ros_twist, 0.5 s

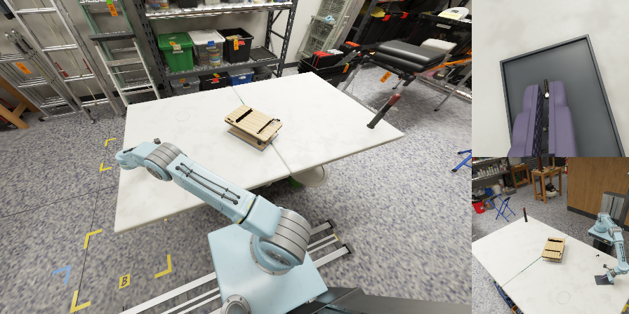R 672 350 35, 52 -56 -64, -77 -63 -7, 7. Base. Camera 11 159 708, 59 -21 -78, -34 -94 0

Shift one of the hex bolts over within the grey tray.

twist: {linear: {x: 0.000, y: 0.000, z: -0.014}, angular: {x: 0.00, y: 0.00, z: 0.00}}
gripper: {position: 0.008}
cmd_vel: {linear: {x: 0.000, y: 0.000}, angular: {z: 0.000}}
